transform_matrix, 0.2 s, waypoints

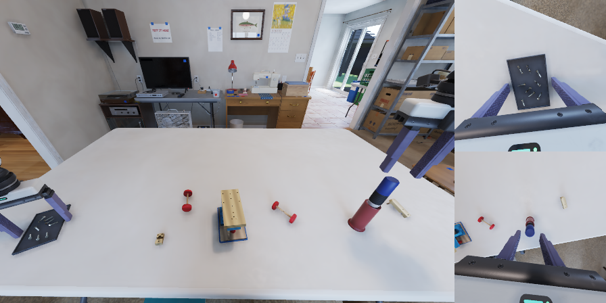R 457 -441 246, 0 0 -100, -35 -94 0, 52. L 452 613 14, 0 0 -100, -45 89 0, 114. Base. Camera 159 0 492, 84 0 -54, 0 -100 0
right matrix: 0.936 -0.352 0.001 0.457 -0.352 -0.936 0.000 -0.441 0.001 -0.001 -1.000 0.246; gripper: 0.052
left matrix: -0.891 -0.453 0.003 0.452 -0.453 0.891 -0.004 0.613 -0.001 -0.004 -1.000 0.014; gripper: 0.114
base: 0.000 0.000 0.000

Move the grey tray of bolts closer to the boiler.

right matrix: 0.936 -0.352 0.001 0.457 -0.352 -0.936 0.000 -0.441 0.001 0.000 -1.000 0.246
left matrix: -0.891 -0.453 0.003 0.452 -0.453 0.891 -0.004 0.613 -0.001 -0.005 -1.000 0.013; gripper: 0.074
